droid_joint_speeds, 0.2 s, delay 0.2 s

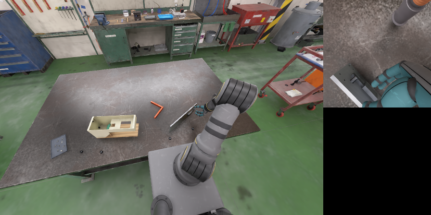R joints 42 32 -1 113 39 37 72, 425 -207 888, 71 47 -52, -44 -27 -85, 33, tips 13 23 105, 17 65 107, 4 72 106. Torso joints 588. Base. Camera 11 144 1551, 58 -12 -80, -20 -98 0

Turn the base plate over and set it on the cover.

[-0.70, 0.19, -0.45, -0.46, -0.72, 0.45, 0.93, 0.46, 0.000, -0.011, 0.000, 0.000, 0.017, 0.000, 0.000, 0.012, -0.001, 0.000, 0.000, 0.000, 0.00]
